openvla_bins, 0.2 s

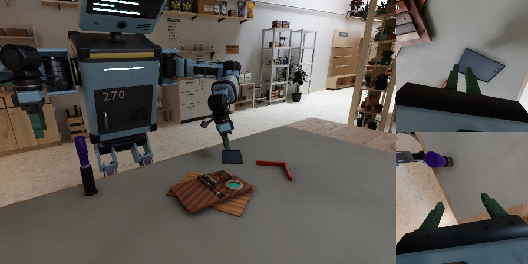R -478 -6 676, 3 95 32, 49 26 -83, 85. L 131 65 1016, 22 92 32, -11 -31 95, 16. Base. Camera 472, -3 -95 -31

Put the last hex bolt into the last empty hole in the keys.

128 128 128 128 128 128 198 132 123 161 132 144 93 38 128 128 128
